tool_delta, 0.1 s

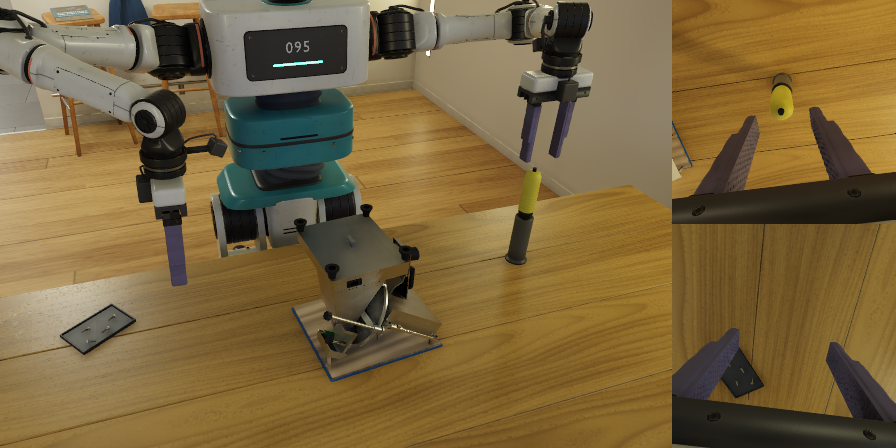R -270 566 784, -4 100 -2, 31 -1 -95, 100. L 416 487 1047, 0 100 1, 95 0 31, 58. Base. Camera 753, 0 53 85, 100 0 0

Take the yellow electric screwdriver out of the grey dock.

R463479524500500500500 L500499508500500500500 B500500500
